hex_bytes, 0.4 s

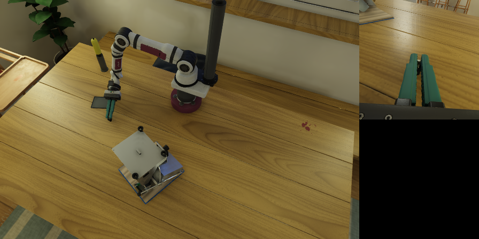R -370 1018 706, -8 27 -96, -100 -2 7, 6. Camera 1054, 0 83 56, 100 1 0

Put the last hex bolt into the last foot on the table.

7EB7F5807800800800EE3
